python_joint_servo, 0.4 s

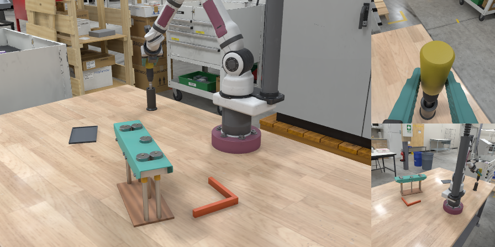R joints 77 25 119 -115 41 -55, -20 -503 202, -41 -71 -57, -87 50 1, 35. Camera 1021 874 600, -62 -69 -36, -74 67 -2
arm.servo_j([1.338, 0.431, 2.081, -2.000, 0.718, -0.964])
arm.gripper.move(0.035)

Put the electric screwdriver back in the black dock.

arm.servo_j([1.338, 0.522, 2.099, -2.146, 0.755, -0.805])
arm.gripper.move(0.025)
